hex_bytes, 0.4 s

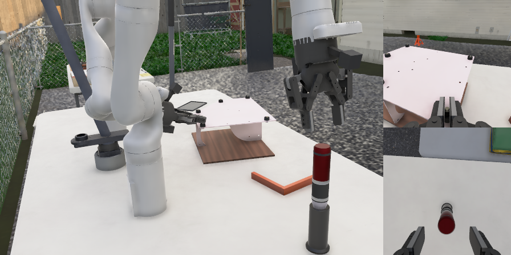R 230 224 676, 9 97 -21, -93 0 -37, 60. L -4 353 1129, 83 33 46, 49 -2 -87, 6. Camera 510, -2 32 95, 100 6 0

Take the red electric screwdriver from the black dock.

8008008008008008004AE800800800800800800D55
